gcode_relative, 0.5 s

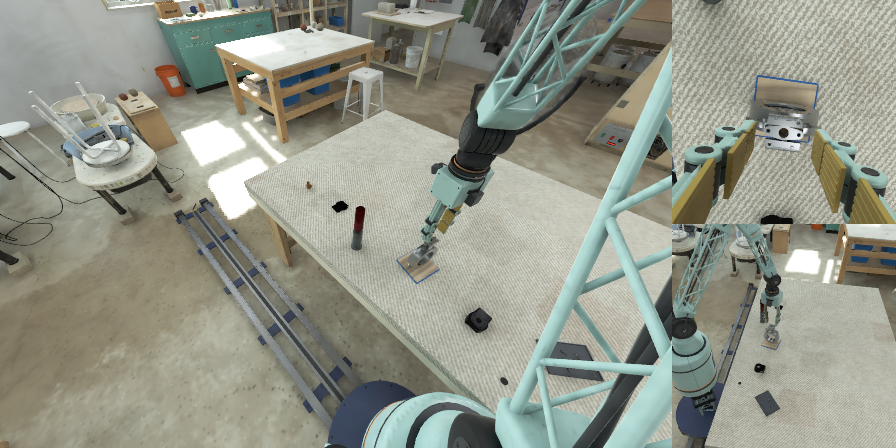R 587 9 220, 0 0 -100, 67 -74 0, 61. Base. Head 12 50. Camera 55 226 820, 63 13 -77, 21 -98 0

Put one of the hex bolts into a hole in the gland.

G91 G1 X-2.7 Y-69.6 Z15.3 A-1.7 B4.6 C-0.8 S64.3
